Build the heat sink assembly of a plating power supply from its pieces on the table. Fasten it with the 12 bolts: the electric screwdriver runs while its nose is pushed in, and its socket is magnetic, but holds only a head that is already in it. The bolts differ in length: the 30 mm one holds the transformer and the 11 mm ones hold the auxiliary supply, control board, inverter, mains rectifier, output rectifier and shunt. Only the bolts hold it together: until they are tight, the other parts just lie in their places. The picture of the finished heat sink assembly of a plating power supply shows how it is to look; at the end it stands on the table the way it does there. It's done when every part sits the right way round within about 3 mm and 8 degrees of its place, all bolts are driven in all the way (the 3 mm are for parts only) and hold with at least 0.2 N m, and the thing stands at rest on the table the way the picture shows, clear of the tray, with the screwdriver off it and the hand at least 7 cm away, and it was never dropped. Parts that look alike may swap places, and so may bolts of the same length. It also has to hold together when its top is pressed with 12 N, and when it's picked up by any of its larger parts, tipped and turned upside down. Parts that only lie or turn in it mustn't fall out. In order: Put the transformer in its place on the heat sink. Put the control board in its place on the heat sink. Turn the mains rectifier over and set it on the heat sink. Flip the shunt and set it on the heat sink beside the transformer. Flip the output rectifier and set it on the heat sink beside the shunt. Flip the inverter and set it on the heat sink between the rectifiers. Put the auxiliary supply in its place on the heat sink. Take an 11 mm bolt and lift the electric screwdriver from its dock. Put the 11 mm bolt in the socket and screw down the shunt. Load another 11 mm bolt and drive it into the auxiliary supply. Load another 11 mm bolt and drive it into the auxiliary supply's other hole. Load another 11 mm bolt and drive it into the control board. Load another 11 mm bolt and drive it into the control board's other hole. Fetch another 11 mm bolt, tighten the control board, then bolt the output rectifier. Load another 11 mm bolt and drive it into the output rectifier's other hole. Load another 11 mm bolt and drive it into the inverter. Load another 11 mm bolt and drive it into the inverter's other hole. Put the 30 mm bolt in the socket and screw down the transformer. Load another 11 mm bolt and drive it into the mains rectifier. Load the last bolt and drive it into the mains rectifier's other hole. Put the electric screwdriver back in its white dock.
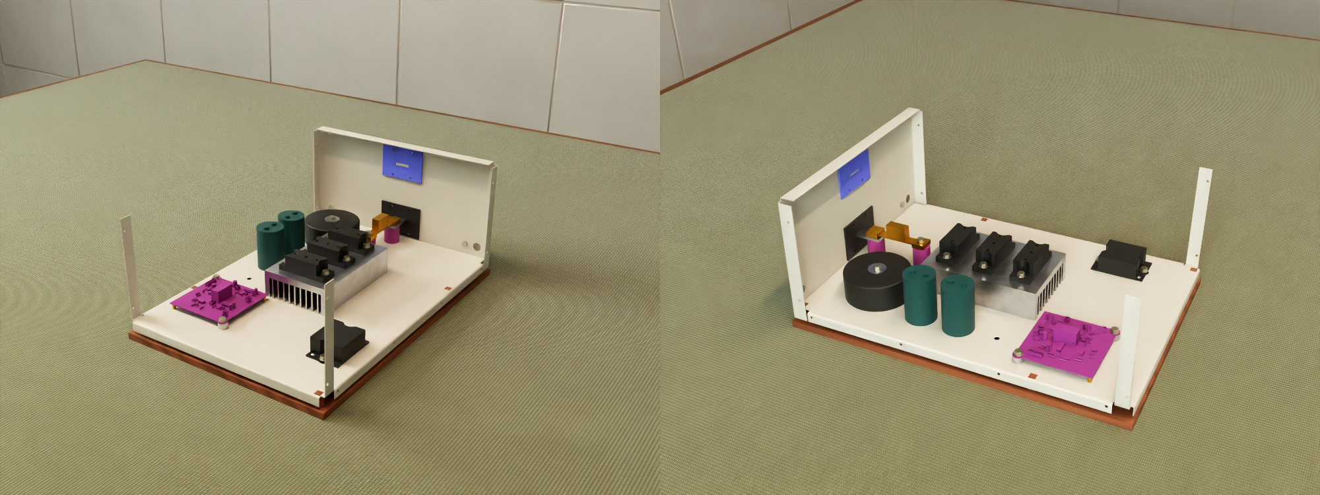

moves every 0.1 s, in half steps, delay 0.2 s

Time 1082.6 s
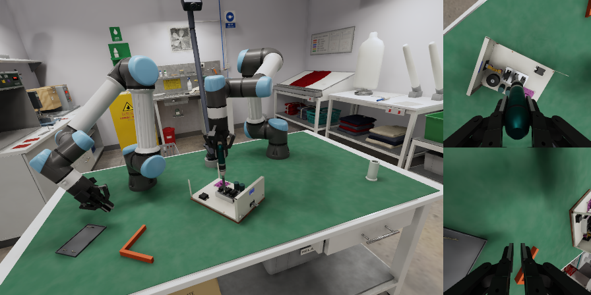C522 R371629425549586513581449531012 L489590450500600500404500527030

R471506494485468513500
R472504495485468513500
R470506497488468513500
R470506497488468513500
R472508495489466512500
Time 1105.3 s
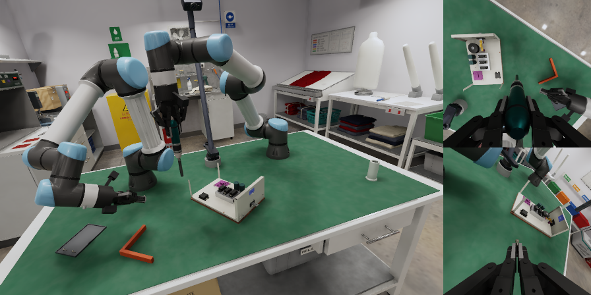C522 R412616417569550553572446458002 L451554424501600498433500426030

R544488499537514500500 L497512497500498500500
R544488499537512500500 L500510500
R544488499537512500500 L500506500
R545486500537510500500 L500502500
R547488502537508500500
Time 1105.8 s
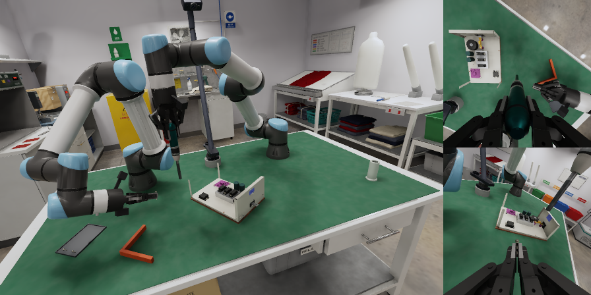C522 R424612417575532558566465434002 L449557424501600499436500423030

R548488503535508501500
R549488505535506501500
R550490509533504501500
R549492510528504499500
R540496513518504500500
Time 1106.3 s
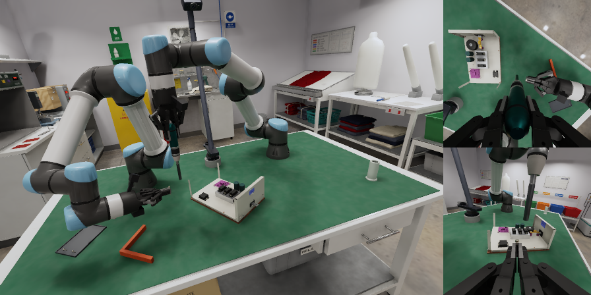C522 R438609418578514560562491422002 L449557423501600499436500423030

R530500516508502501500
R520502514
R514500509
R507500505
hold
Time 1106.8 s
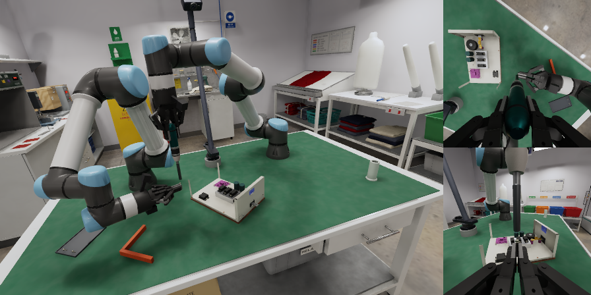C522 R447608421579507560560500420002 L449557423501600499436500423030

hold
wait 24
L500500500
L499508498
L500514497
L502514499
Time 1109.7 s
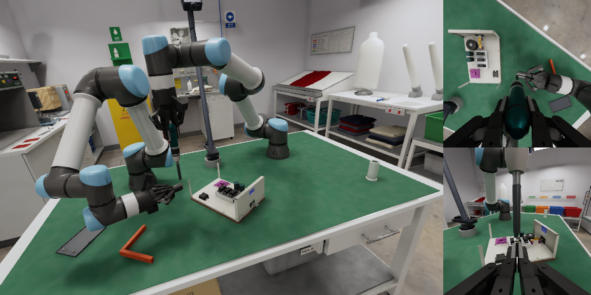C522 R447608422580507560560500420002 L449557423501600499436500423030

L501506502
L498502501
hold
L500502500
L502502499
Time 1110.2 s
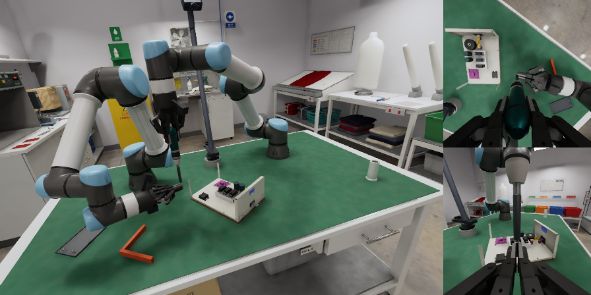C522 R447608422580507560560500420002 L449560423501600499436500423030

hold
L500500500
R500498500
hold
R501498502502500499500
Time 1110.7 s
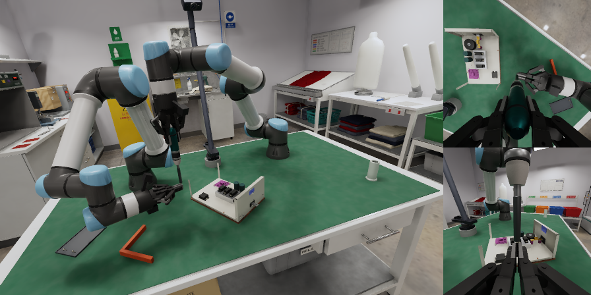C522 R447608422580507560560500420002 L449561423501600499436500423030

hold
R500500500
hold
hold
hold
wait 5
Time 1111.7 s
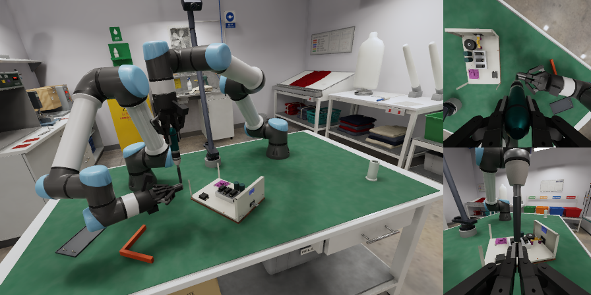C522 R447608422580506560560500420002 L449561423501600499436500423030

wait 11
L500498500
L500498500500506500500
L500500500498516501500
L500500500498524501500
L500500500500528500500
L500500500500528500500
L500498500500528500500
L500498500500524500500
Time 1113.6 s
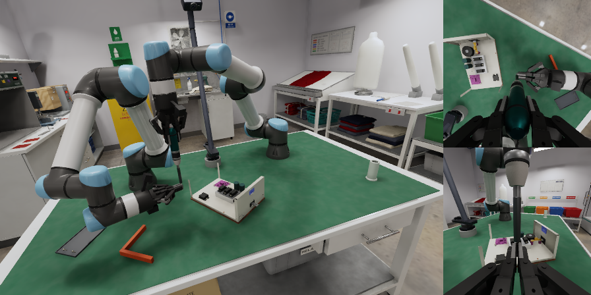C522 R447608422580506560560500420002 L449561423501600498424500435030

L500496500
L500496500500508500500
L500498500500516500500
L501498502498526501500
L498498501498528501500
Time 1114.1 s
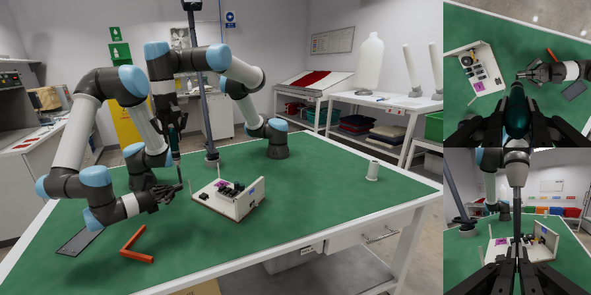C522 R447608422580506560560500420002 L449561423501600498414500449030

L499498498500526500500
L499498498500528500500
L502498499500528500500
L501498502500528500500
L501498502500528500500
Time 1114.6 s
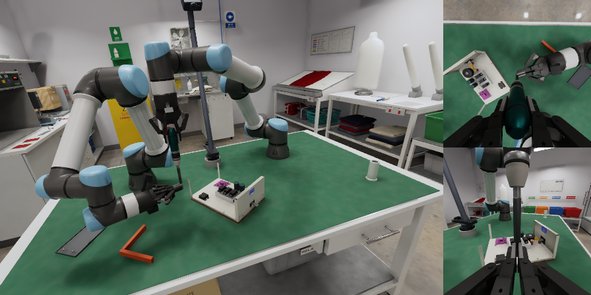C522 R447608422580506560560500420002 L449561423500600498404499472030

L498498501500528500500
L500498500500528500500
L500498500501528502500
L502498499501528502500
L500498500500528500500
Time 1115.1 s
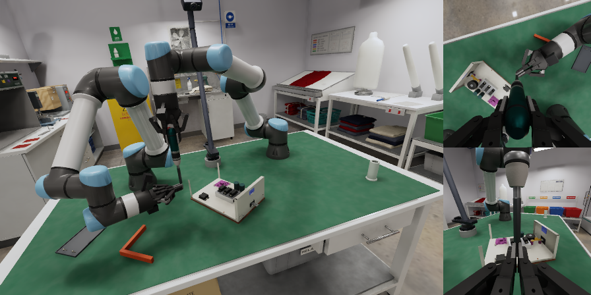C522 R447608422580506560560500420002 L449561423500600498400500499030

L500498503500528500500
L498498501500528500500
L500498500501528502500
L502498499501528502500
L502498499501522502500
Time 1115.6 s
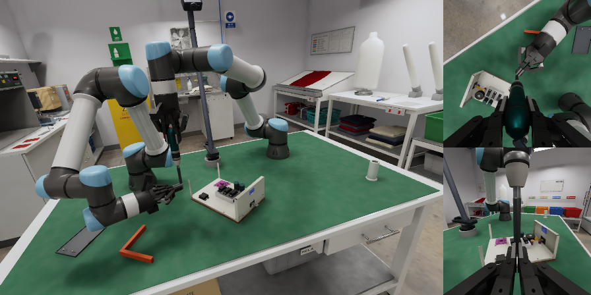C522 R447608422580506560560500420002 L449561423499600498403500526030

L500498500500510500500
L498498501500500500500
L498498501500492500500
L498498501500486500500
L500498500500484500500
